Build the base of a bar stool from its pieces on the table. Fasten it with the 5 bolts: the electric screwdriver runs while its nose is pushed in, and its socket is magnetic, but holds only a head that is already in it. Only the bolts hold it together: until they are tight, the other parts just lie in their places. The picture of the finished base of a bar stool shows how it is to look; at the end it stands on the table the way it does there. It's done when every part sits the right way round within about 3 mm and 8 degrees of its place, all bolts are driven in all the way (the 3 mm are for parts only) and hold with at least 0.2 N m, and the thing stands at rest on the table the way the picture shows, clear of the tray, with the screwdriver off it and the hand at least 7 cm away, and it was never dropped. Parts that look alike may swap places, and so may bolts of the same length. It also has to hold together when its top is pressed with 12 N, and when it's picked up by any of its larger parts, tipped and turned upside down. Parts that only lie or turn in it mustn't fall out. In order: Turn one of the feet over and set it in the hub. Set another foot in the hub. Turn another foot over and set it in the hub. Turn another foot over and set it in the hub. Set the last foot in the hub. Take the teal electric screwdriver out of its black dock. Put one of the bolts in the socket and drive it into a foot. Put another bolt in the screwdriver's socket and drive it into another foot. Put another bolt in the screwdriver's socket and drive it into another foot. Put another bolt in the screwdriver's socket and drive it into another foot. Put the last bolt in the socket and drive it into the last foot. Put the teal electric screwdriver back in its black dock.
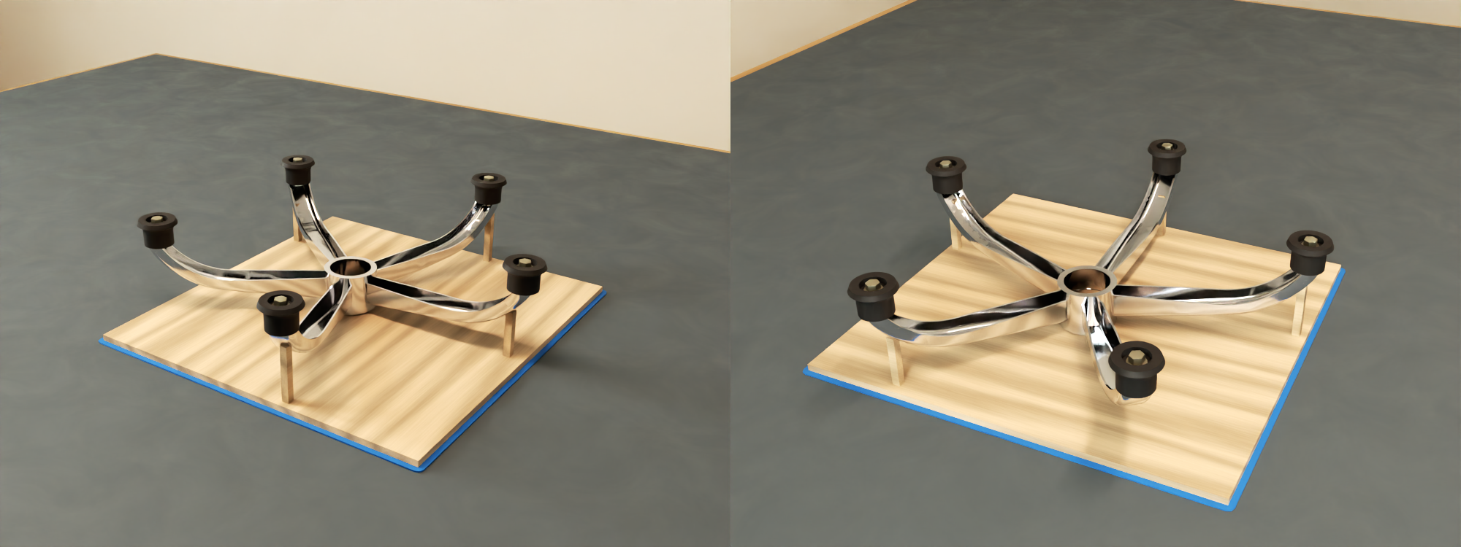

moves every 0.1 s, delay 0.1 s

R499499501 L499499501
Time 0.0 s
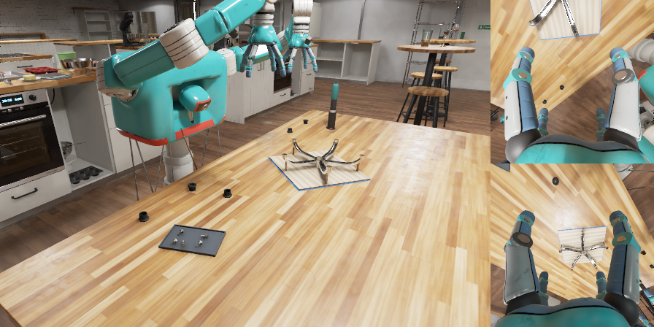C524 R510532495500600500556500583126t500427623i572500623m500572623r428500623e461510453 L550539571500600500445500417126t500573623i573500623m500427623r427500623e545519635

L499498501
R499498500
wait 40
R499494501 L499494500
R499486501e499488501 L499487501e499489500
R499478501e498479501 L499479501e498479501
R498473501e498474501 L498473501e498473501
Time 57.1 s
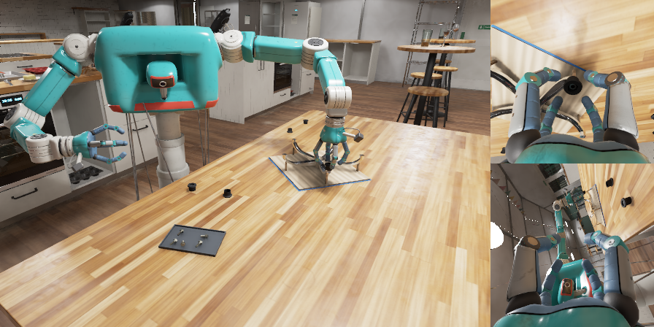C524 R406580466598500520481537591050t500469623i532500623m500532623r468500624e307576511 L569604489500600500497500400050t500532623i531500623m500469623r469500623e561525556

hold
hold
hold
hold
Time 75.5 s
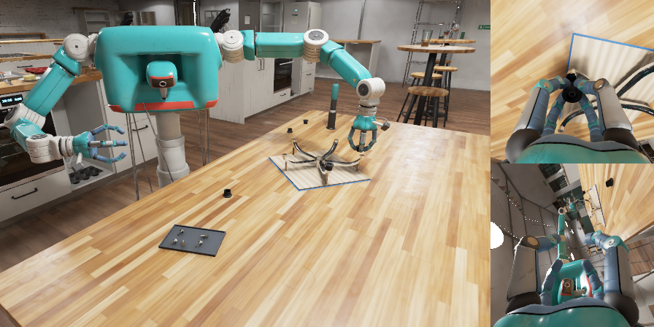C524 R406580466598500520481537591050t500469623i532500623m500532623r468500624e307576511 L603602515500600501469501405017t500513622i513500622m500482623r482500623e564519567

L502501496t499491496i487498494m497517492r517498492
L501502497t499491496i488498494m497517491r517498492
L501502498t499491495i487498493m497518490r518498491
L501503499t499491495i487498493m497518490r518498491
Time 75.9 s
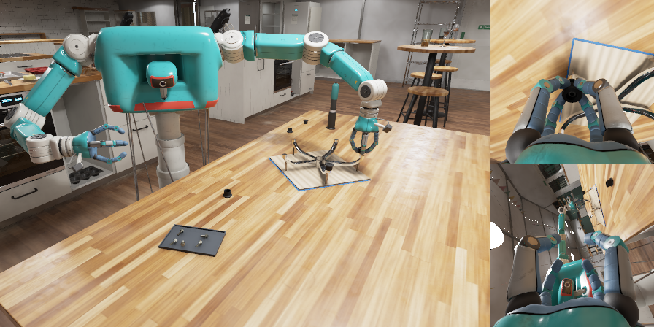C524 R406580466598500520481537591050t500469623i532500623m500532623r468500624e307576511 L604604513500600501469501405017t500513623i513500623m500482623r482500623e563520565

L501504500t499491495i487498493m497517491r517498491
L500504500t499491495i488498493m497517491r517498491
L499504500t499491495i488498493m496517491r517498491
L498504500t499491495i488498493m496517491r517498491
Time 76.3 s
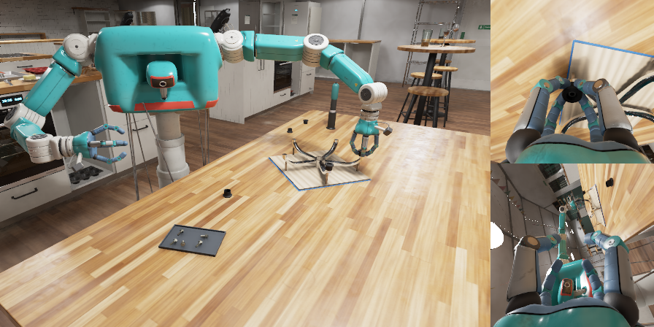C524 R406580466598500520481537591050t500469623i532500623m500532623r468500624e307576511 L604606512500600501469501405017t500513623i513500622m500482623r482500623e563522564

L498504500t499491496i488498494m496517491r517498491
L498503500500500501500t499491496i488498494m496517491r518498491
L498503500t499491496i487498494m496518491r518498491
Lt499491495i487498494m496517491r518498491
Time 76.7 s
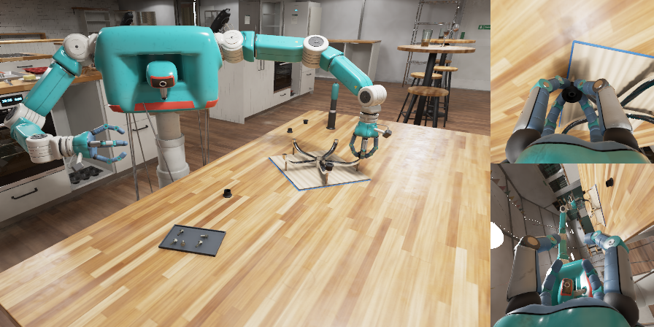C524 R406580467598500520481537591050t500469623i532500623m500532623r468500624e307576511 L604608512500600501469501405017t500513623i513500622m500482623r483500622e563524563

Lt499491495i487498493m497517491r517498491
Lt499491495i487498493m497517491r516498492
Lt499491495i487498493m497518491r516498491
Lt499491496i487498494m497517492r516498492
Lt499492496i488498494m498516492r515498492
Lt500496498i495499497m499507497r507499497
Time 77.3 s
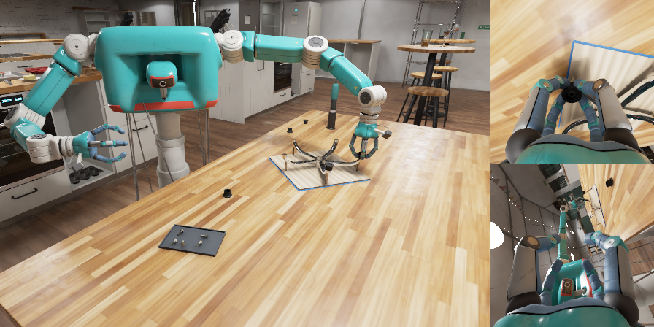C524 R406580467598500520481537591050t500469623i532500623m500532623r468500624e307576511 L604608512500600501469501405017t500513623i514500622m500482623r483500622e563524563

Lt500501500i501500500m500499500r499500500
Lt500502500i502500500m500498500r498500500
Lt500503500i503500500m500498500r497500500
L499500500t500504500i503500500m500497500r496500500
Lt500511500i510500500m500491500r490500500
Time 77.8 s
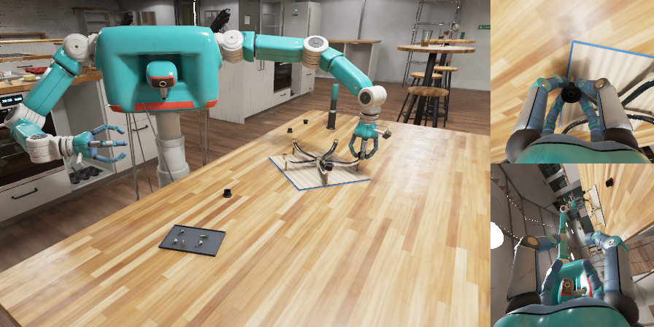C524 R406580467598500520481537591050t500469623i532500623m500532623r468500624e307576511 L604609512500600501469500405022t500515623i516500623m500479623r481500622e563524563

Lt500515500i515500500m500484499r487500500
Lt500513500m500488500r491500500
Lm500495500
Lm500501500
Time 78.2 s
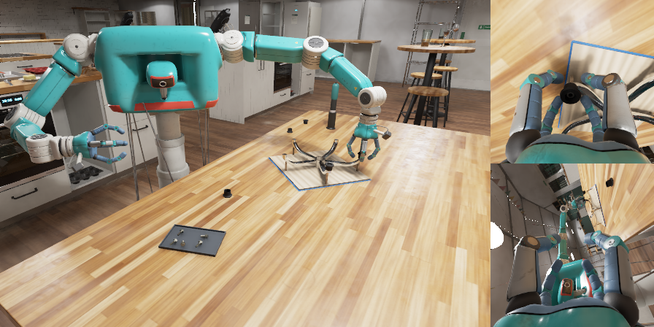C524 R406580467598500520481537591050t500469623i532500623m500532623r468500624e307576511 L604609512499600501469500405048t500529623i528500623m500467623r470500622e563524563

hold
hold
L500495501
L501491501
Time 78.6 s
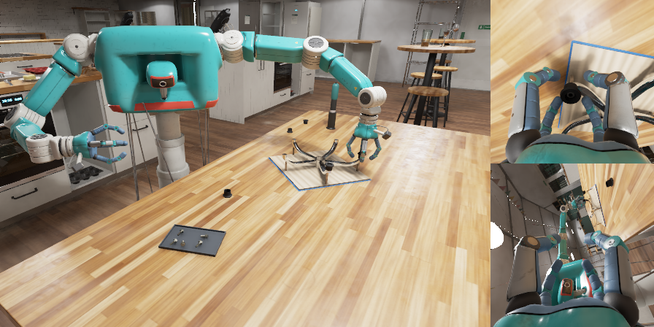C524 R406580466598500520481537591050t500469623i532500623m500532623r468500624e307576511 L604609512499600501469500405050t500531623i532500623m500468623r469500623e563524563

L501488501
L500489501
L499492501
hold
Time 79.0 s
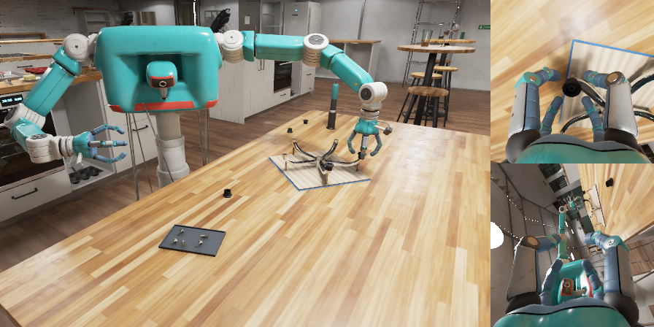C524 R406580467598500520481537591050t500469623i532500623m500532623r468500624e307576511 L604605512500600501469500405050t500531623i532500623m500468623r469500623e563522564

hold
hold
hold
hold
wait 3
